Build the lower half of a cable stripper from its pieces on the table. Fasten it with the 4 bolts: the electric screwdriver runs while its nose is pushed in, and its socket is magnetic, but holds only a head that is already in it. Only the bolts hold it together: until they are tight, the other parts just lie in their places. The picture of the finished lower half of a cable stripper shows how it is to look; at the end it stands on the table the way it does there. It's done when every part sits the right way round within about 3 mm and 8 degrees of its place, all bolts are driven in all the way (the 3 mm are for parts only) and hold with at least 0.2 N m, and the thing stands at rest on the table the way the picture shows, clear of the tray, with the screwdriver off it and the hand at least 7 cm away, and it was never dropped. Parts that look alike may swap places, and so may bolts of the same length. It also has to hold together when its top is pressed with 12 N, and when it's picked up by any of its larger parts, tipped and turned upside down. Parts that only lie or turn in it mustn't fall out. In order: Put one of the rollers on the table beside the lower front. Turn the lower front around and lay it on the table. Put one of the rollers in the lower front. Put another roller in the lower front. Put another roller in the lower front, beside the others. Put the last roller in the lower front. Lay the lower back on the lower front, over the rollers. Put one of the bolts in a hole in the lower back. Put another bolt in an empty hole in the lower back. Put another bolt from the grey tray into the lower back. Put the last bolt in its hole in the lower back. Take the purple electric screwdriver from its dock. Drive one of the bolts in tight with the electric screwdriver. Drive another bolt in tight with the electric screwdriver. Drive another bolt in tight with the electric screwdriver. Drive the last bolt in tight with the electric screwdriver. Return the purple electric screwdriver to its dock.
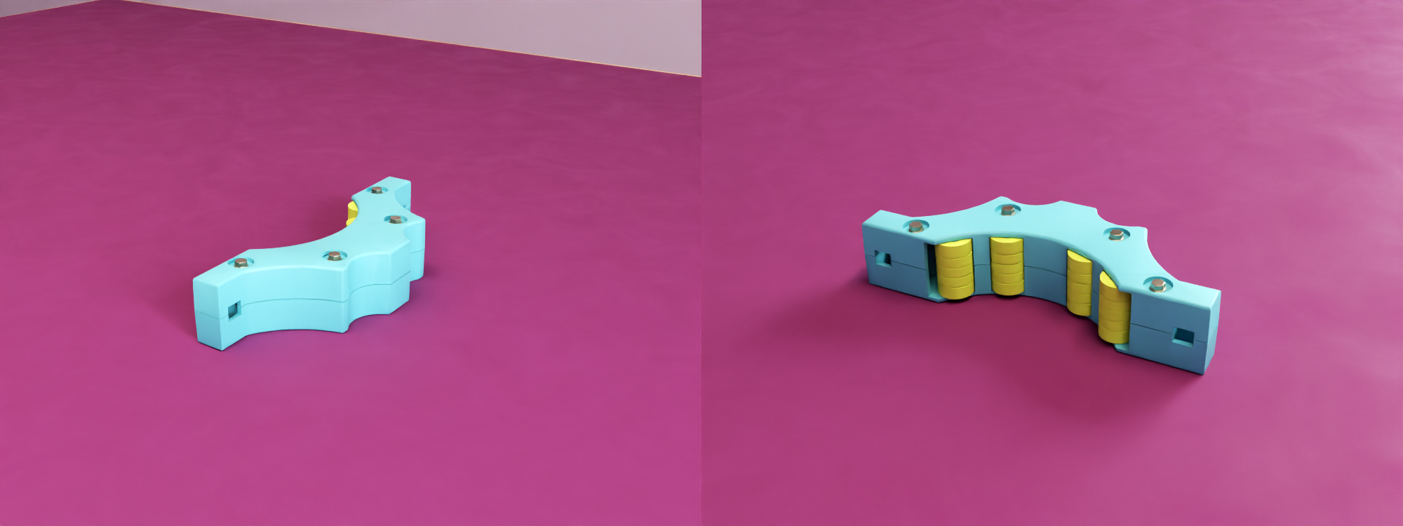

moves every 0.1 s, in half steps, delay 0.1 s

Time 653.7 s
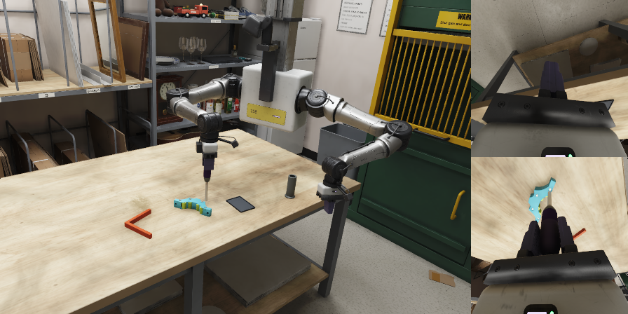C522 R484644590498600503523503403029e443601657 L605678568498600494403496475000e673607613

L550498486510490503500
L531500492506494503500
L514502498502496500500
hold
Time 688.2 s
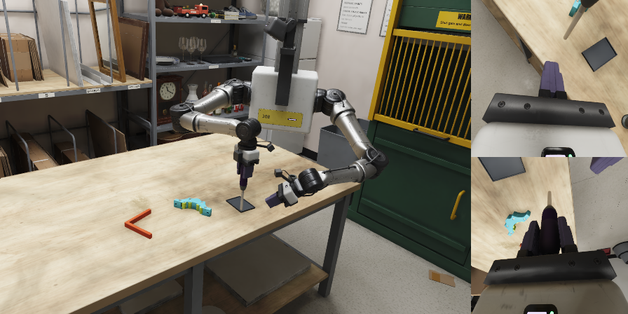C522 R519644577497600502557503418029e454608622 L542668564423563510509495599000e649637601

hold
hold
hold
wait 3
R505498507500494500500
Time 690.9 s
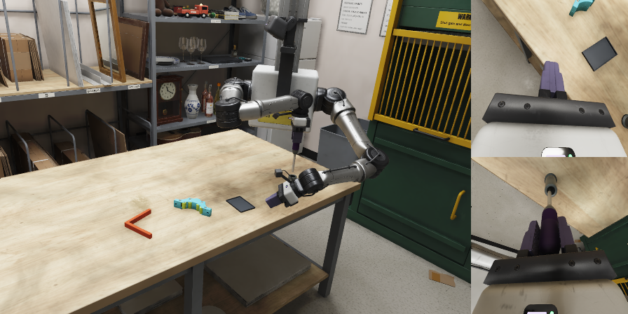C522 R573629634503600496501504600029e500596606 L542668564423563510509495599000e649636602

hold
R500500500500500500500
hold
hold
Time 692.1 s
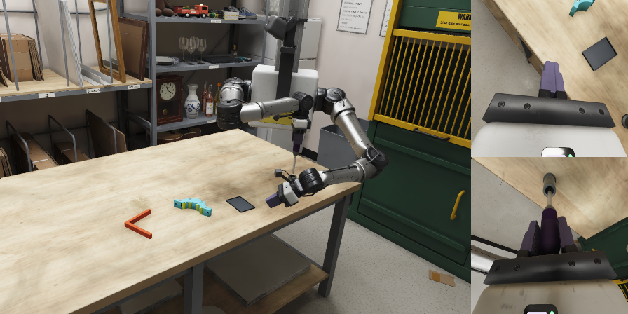C522 R574631634503600496498504600029e501597606 L542668564423563510509495599000e649636602

R502524498500500502500
R502538498
R502550500
R500560500502500500500
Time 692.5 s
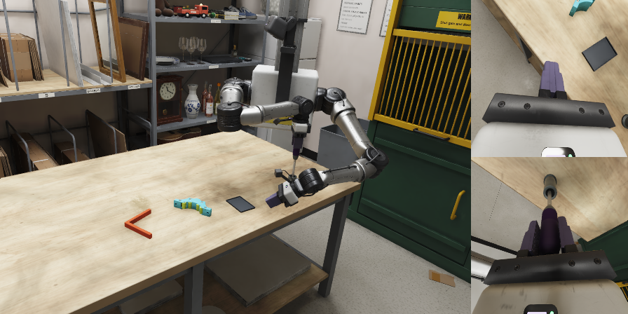C522 R575636634502600496499504600029e501600606 L542668564423563510509495599000e649636602

R500562502
R498558502
R498548502
R500538500
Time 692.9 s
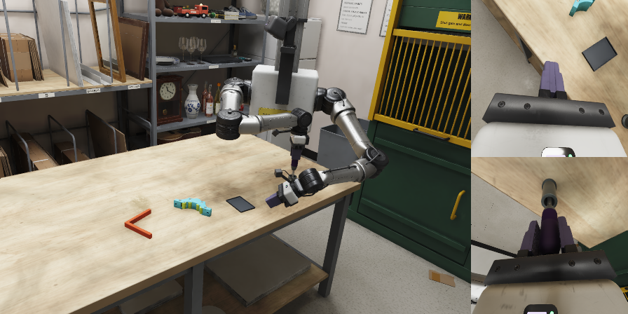C522 R575650634502600497498503600029e500608607 L542668564423563510509495599000e649636602

R500528500
R500520500
R500514500
R502508500
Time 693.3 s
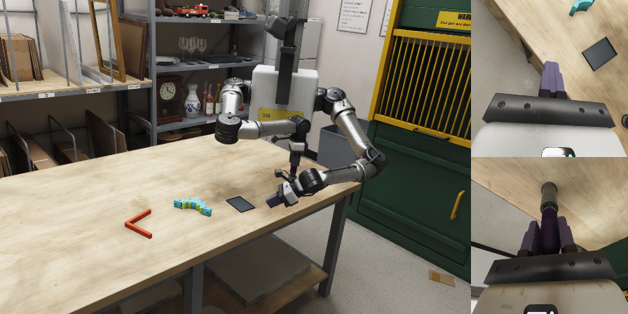C522 R574657634502600497498503600029e500612608 L542668564423563510509495599000e649636602

R502504500
hold
hold
hold
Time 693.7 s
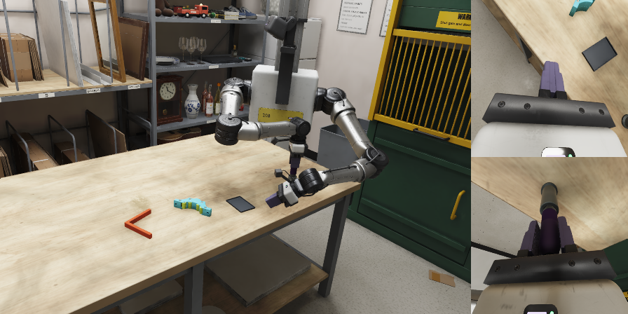C522 R575658634502600497499503600029e500613608 L542668564423563510509495599000e649636602

hold
hold
R500500500500500500525
hold
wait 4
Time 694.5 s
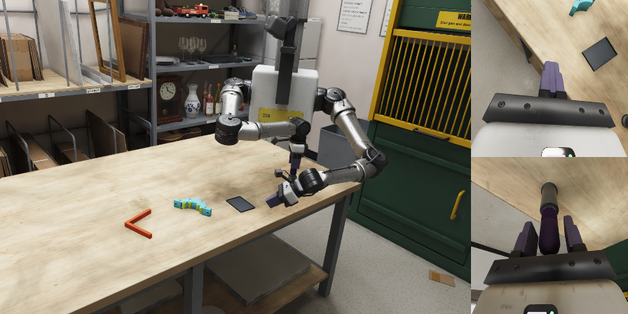C522 R575658634502600497499503600050e500613608 L542668564423563510509495599000e649636602

hold
hold
R500496498
R502486498
R502470498
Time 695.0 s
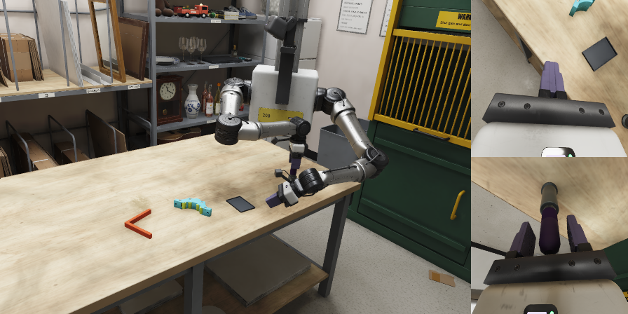C522 R575658634502600497499503600054e500613608 L542668564423563510509495599000e649636602

R502450500
R500436502
R500432502
R500442500
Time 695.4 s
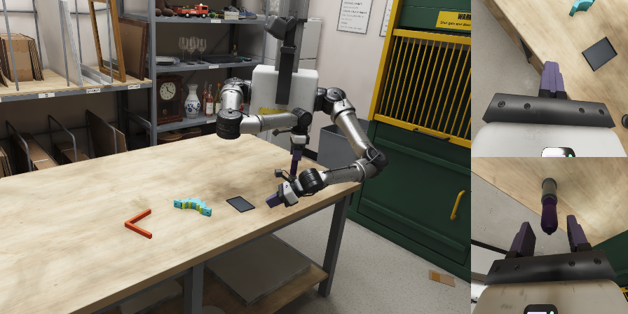C522 R575646634502600497499503600054e501607607 L542668564423563510509495599000e649636602

R500462500
R498480500
R498492500
hold
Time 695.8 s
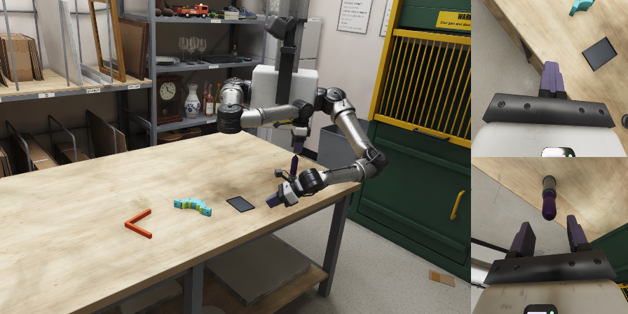C522 R575639634502600497499503600054e501601606 L542668564423563510509495599000e649636602

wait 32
L500500500500500500540
L500500500500500500540
L500500500500500500540
L500500500500500500540
L500500500500500500540
L500500500500500500540
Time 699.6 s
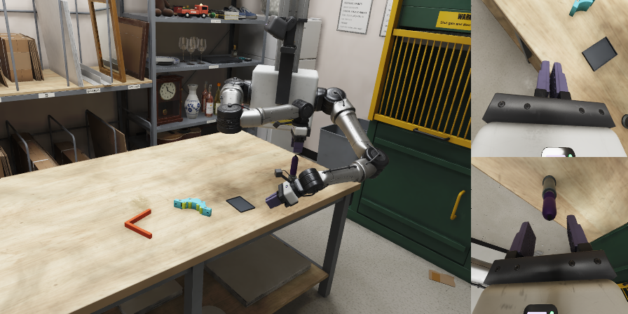C522 R575639634502600497499503600054e501601606 L542668564423563510509495599010e649636602

L500500500500500500540
L500500500500500500532
hold
hold
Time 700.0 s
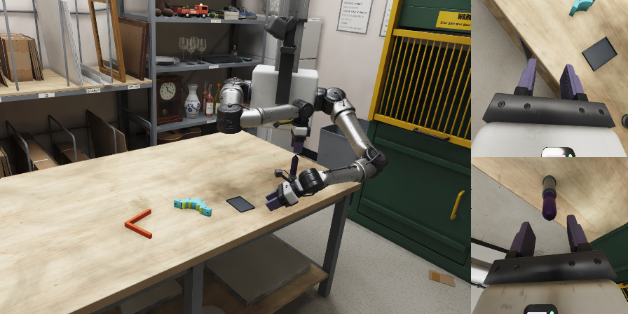C522 R575639634502600497499503600054e501601606 L542668564423563510509495599046e649636602

hold
hold
hold
hold
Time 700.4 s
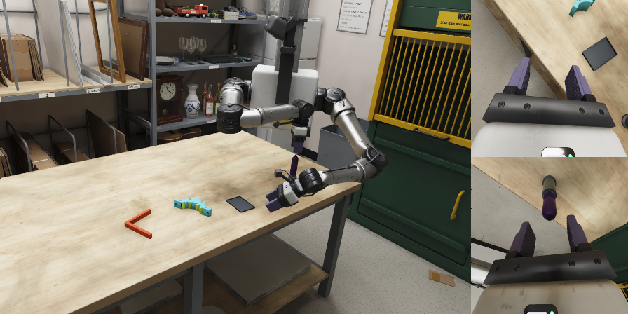C522 R575639634502600497499503600054e501601606 L542668564423563510509495599060e649636602

hold
hold
hold
hold
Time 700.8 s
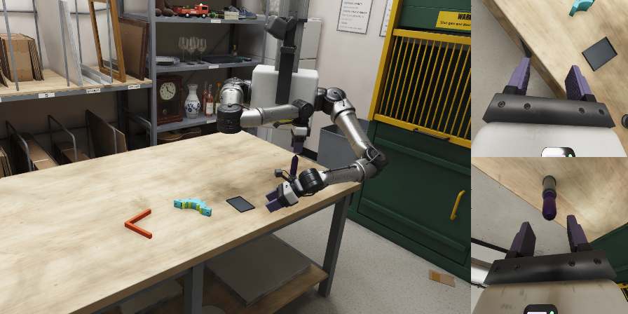C522 R575639634502600497499503600054e501601606 L542668564423563510509495599060e649636602

hold
hold
hold
hold
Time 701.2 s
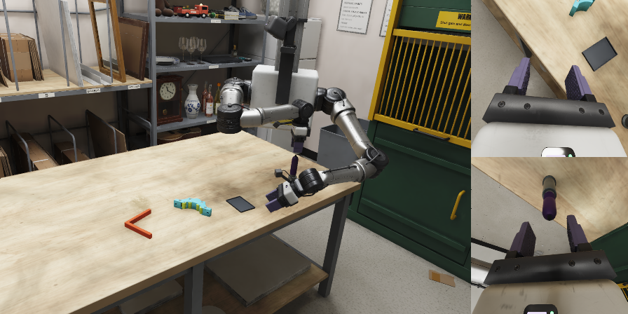C522 R575639634502600497499503600054e501601606 L542668564423563510509495599060e649636602

done
